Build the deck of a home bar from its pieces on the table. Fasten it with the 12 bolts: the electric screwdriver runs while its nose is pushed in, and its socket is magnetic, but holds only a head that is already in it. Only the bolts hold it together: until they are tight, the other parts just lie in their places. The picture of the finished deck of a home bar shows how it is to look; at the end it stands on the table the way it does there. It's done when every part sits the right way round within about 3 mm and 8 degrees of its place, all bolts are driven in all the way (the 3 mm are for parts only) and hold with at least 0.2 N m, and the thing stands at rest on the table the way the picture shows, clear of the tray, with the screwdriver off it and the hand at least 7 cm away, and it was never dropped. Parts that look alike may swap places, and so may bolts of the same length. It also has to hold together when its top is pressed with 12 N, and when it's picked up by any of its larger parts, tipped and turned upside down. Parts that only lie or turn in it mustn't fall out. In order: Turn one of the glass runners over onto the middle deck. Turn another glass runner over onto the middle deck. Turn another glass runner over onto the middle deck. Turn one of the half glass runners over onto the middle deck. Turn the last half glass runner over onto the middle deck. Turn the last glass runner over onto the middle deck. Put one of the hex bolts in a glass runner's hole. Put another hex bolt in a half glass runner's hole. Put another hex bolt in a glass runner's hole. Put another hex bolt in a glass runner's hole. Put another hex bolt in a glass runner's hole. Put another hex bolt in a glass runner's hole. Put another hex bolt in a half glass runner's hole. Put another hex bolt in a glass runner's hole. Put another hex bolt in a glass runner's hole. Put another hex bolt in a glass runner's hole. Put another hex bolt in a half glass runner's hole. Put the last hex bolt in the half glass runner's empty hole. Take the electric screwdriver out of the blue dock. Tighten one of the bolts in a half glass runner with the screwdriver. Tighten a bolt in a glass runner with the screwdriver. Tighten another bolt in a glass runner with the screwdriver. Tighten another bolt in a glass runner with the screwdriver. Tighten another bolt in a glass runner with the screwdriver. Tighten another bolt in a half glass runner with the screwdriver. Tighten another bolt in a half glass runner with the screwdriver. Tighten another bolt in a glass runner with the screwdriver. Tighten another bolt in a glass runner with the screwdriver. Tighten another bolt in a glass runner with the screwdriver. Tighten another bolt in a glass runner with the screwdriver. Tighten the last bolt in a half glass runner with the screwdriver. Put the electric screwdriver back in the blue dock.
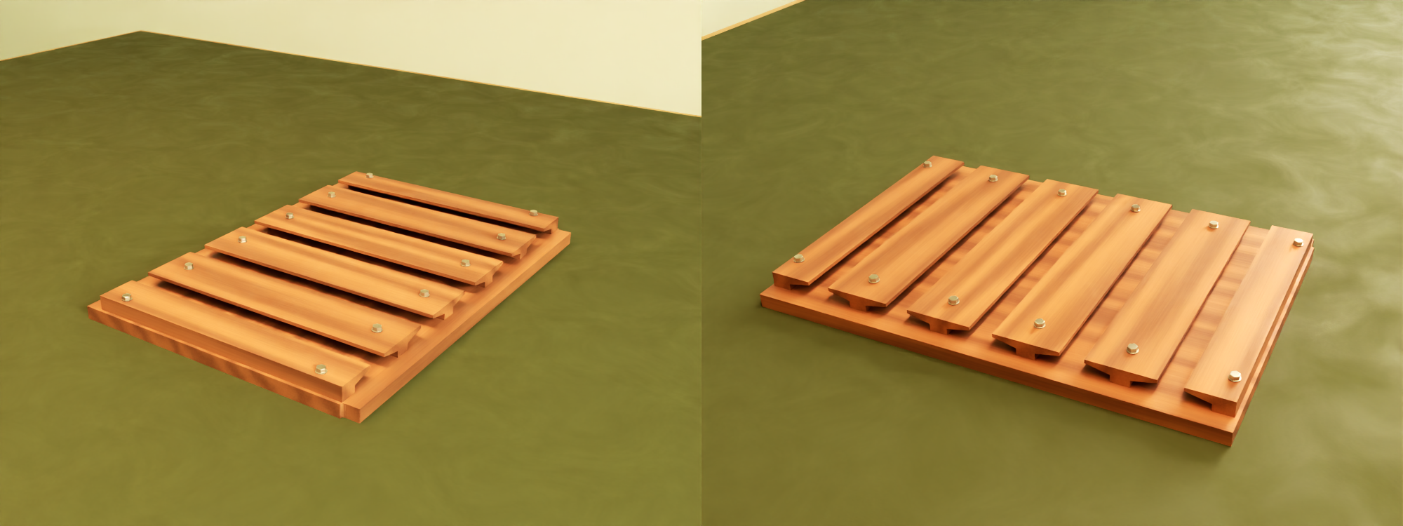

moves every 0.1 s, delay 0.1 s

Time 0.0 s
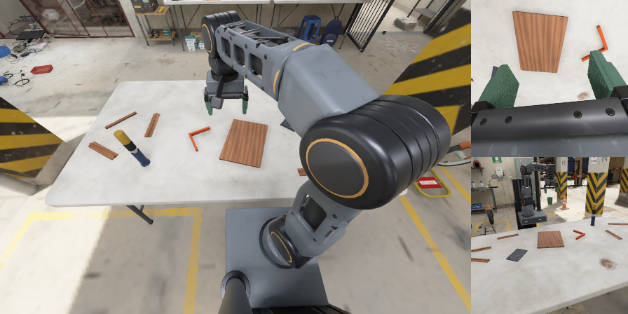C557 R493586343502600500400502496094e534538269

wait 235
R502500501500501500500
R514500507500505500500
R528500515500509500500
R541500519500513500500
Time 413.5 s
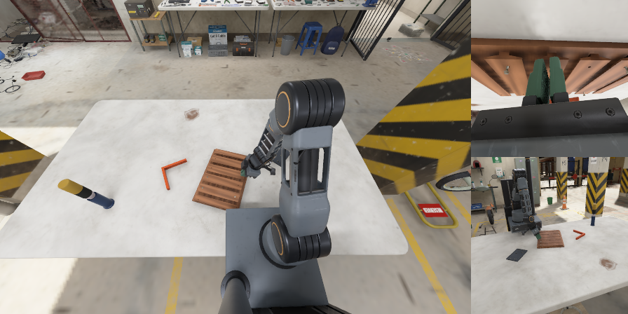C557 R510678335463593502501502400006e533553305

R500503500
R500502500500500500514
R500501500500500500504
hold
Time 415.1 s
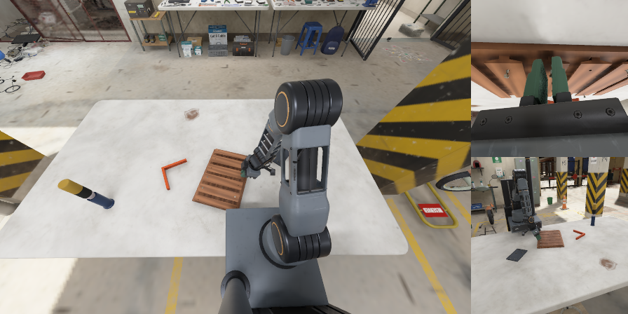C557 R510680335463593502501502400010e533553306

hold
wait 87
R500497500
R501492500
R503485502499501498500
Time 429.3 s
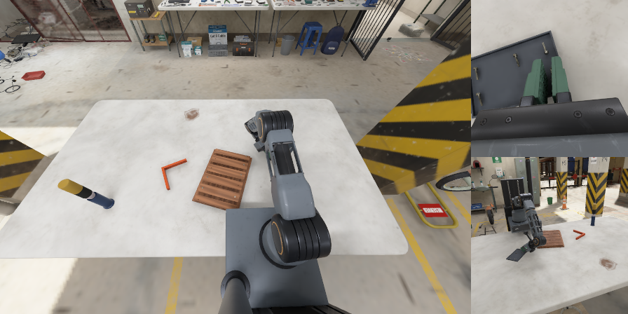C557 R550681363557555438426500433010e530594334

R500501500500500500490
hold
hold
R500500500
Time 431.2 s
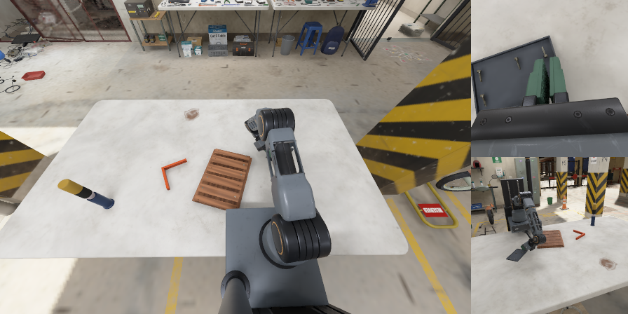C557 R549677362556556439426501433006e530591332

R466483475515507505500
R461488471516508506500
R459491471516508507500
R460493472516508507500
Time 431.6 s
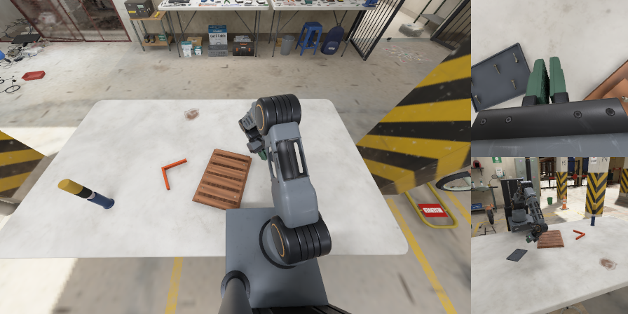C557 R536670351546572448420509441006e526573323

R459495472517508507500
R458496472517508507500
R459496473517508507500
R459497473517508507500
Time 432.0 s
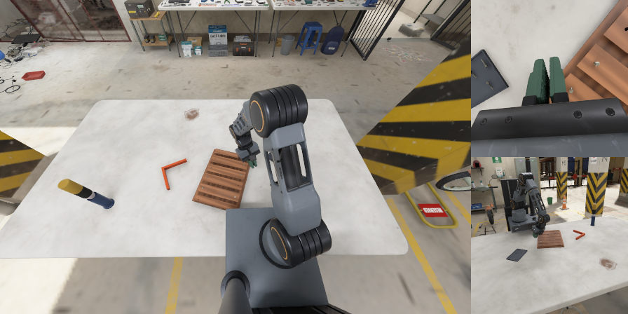C557 R519668340534587463413514452006e521560311

R460499473516508507500
R460500473517508507500
R459500473517508507500
R459500472517508507500
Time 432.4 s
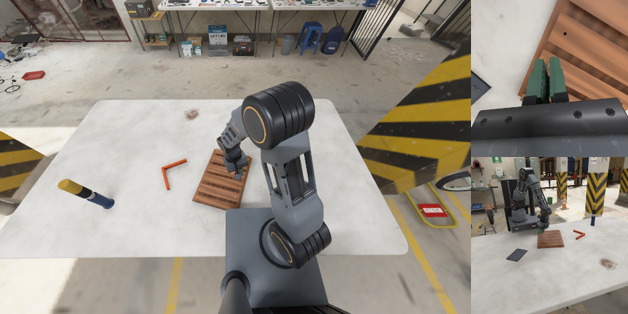C557 R504668330524595480408515464006e517551297

R459501473516508507500
R459501474516508507500
R459502475517507507500
R461502476516507507500
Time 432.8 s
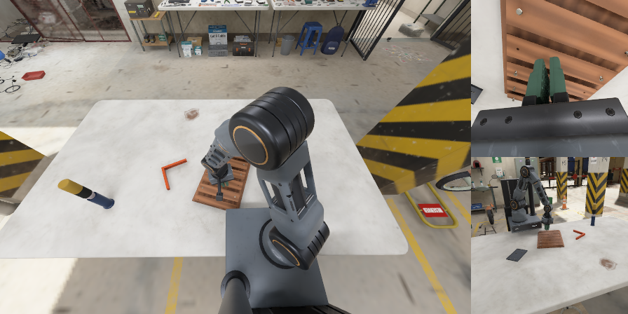C557 R485668317512599505403513480006e513547286

R463503476514507507500
R465505478513506506500
R466507479514506505500
R466508479514506505500
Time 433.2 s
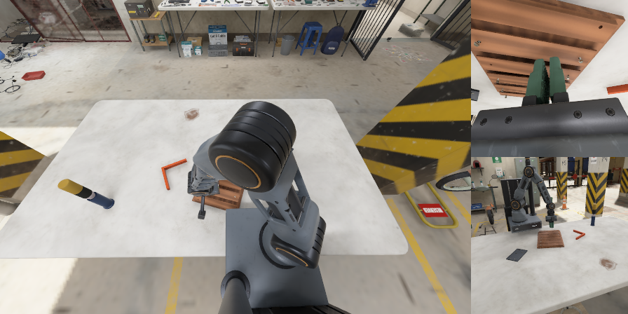C557 R471670308505597526401508491006e506547277

R467508478513506506500
R474511483510505505500
R482514489507504503500
R491514495504502502500
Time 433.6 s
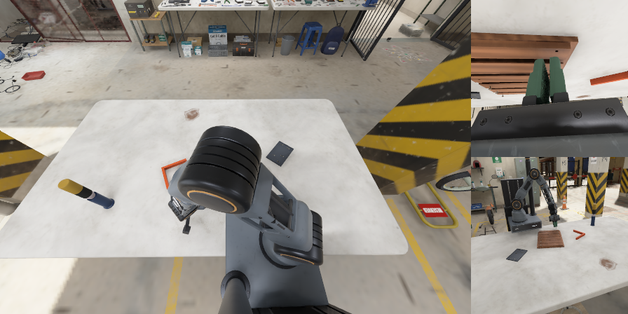C557 R459673301502591541400502498006e496552270

R497511498
R501506500
hold
R500500500
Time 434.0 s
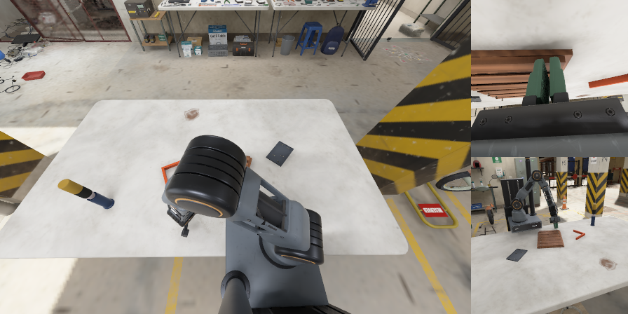C557 R457678299501590544400501500006e490555270

R500500500
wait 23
R500501500
hold
R499502500
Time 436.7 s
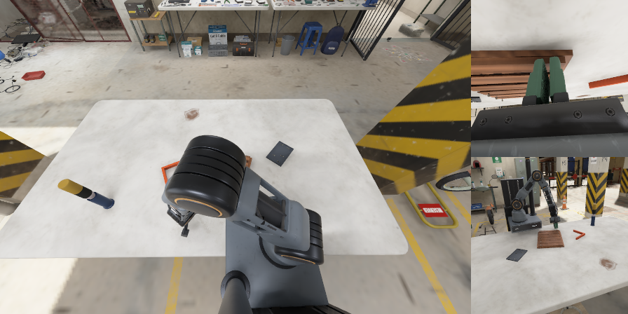C557 R457678299501590544400501500006e490556270

R499502500
R500502500
R500502500
R500502500
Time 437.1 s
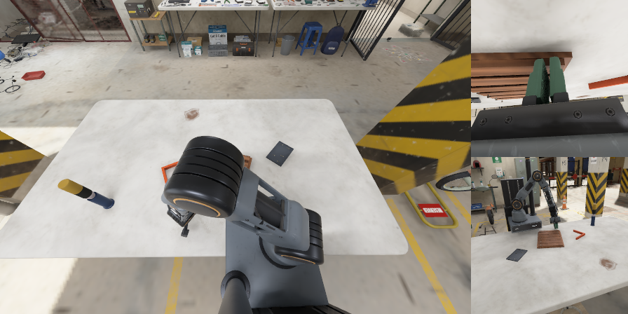C557 R457679299501590544400501500006e490556270

R499503500
R499503500
R499503500
R500503500
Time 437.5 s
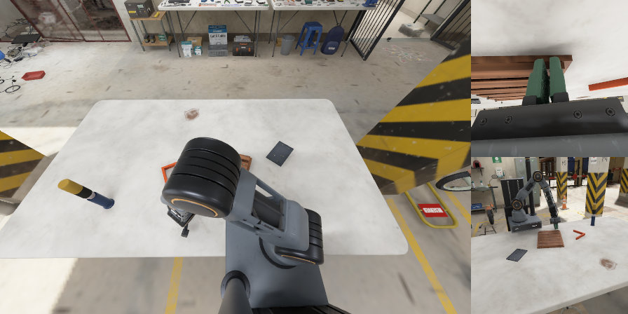C557 R456680299501590544400501500006e489557270

R500503500500500500514
R500502500500500500504
hold
hold
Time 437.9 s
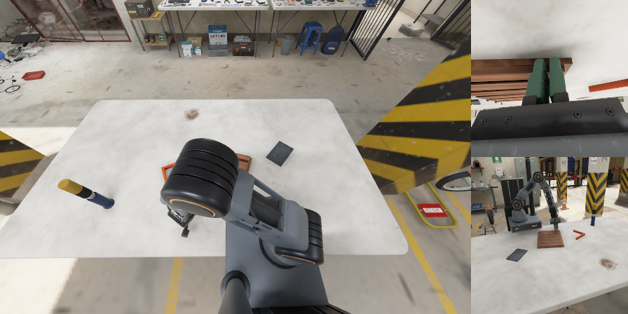C557 R456681299501590544400501500006e488558270

hold
hold
hold
hold
hold
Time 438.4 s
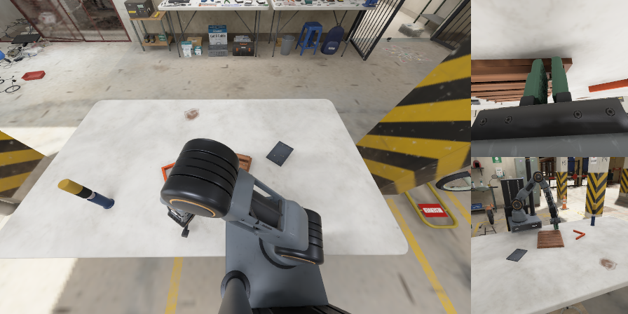C557 R456681299501590544400501500010e488558270

hold
hold
hold
hold
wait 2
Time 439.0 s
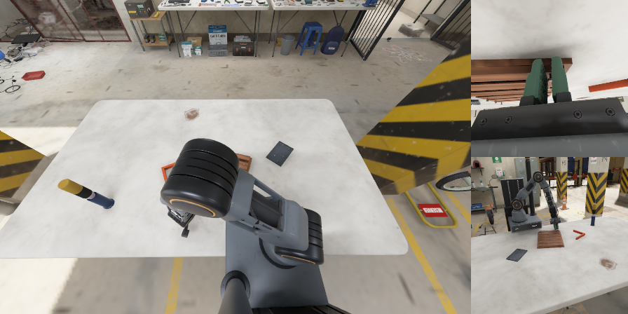C557 R456681299501590544400501500010e488558270

hold
hold
hold
hold
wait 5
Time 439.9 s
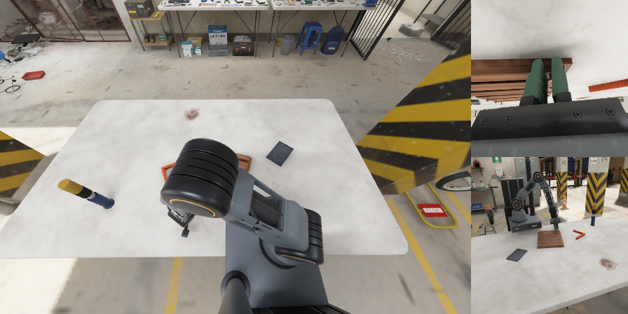C557 R456681299501590544400501500010e488558270

hold
hold
hold
hold
hold
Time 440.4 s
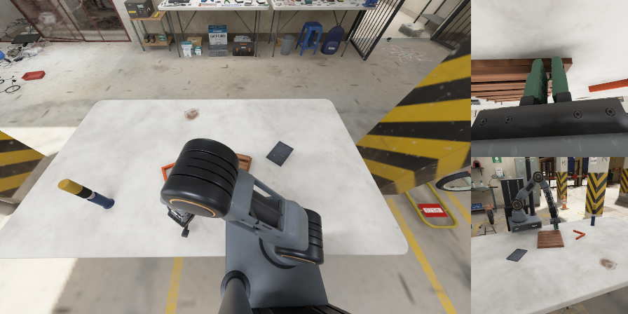C557 R456681299501590544400501500010e488558270

hold
hold
hold
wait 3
R500499500
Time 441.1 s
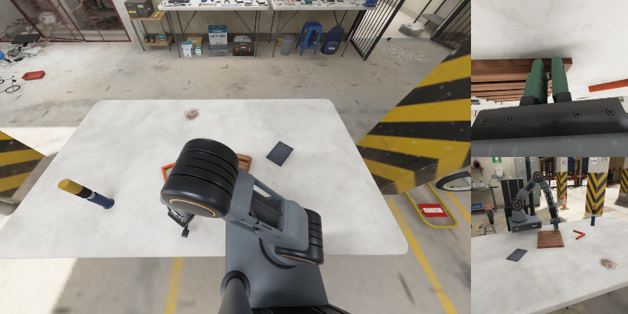C557 R456681299501590544400501500010e488558270

R501495500
R500489501500501500500
R499480505499502501500
R497473512498504504500
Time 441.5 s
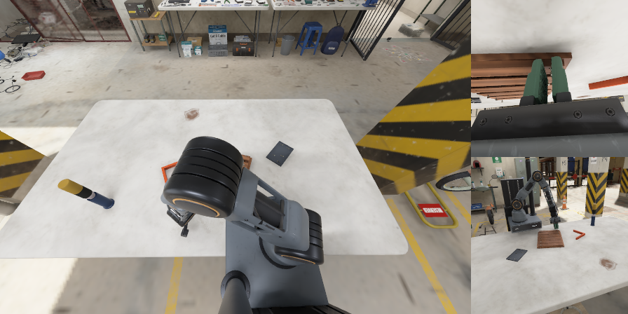C557 R456679299501590544400501501010e489557270

R496471525497509508500
R496472536496512511503
R497478542495514512500
R499484541494514512500
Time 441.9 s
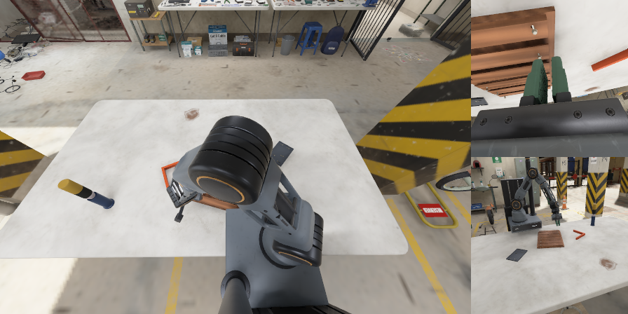C557 R455667311495592539402489514010e499550273

R502488541494515513500
R505490541495514513500
R508491540495514513500
R509492539495514512500
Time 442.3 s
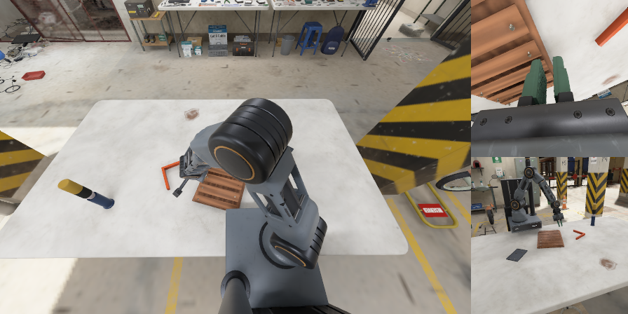C557 R456662328486593533410474536013e505548281

R513493538495514512500
R516494537495514512500
R517494533495513512500
R518494530495512511500
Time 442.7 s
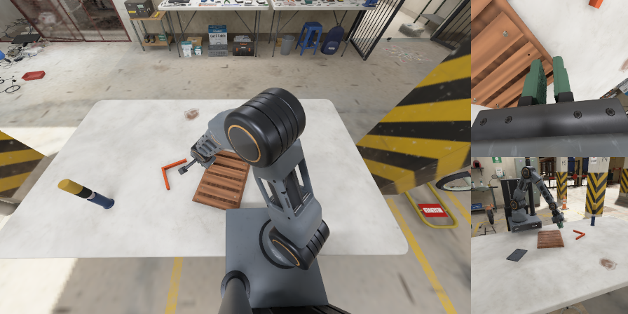C557 R461659343476593529425463555013e511549288

R519495529496512510500
R522497529496512511500
R525498529495513512500
R529498529494514512500
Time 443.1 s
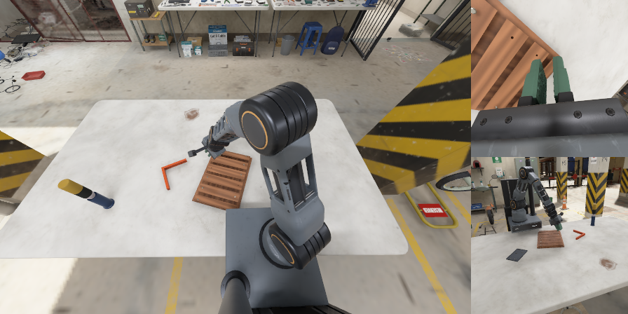C557 R470658355466590528443457570013e516549293

R531497527494514512500
R532497524495514513500
R534498522495514513500
R537499521495514512500
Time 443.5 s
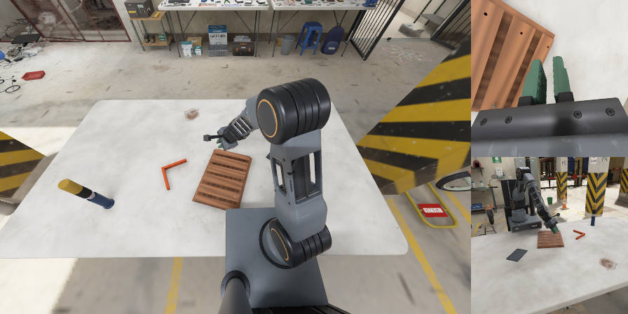C557 R482656366456585528466455583013e524550299

R539501520495515512500
R540503517494515513500
R540503513494514513500
R540503510495514512500
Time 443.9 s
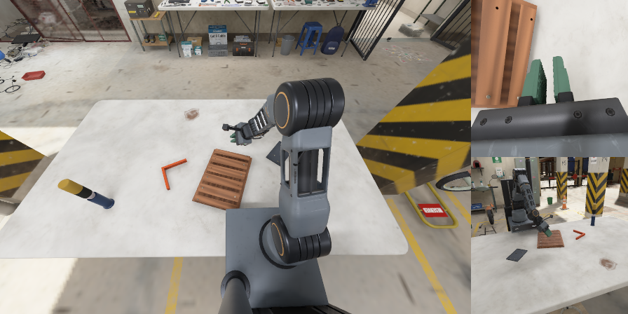C557 R498657374447579531493459591013e532552304

R541504508495514512500
R542506507494514512500
R542507505494515513500
R542507502494515513500
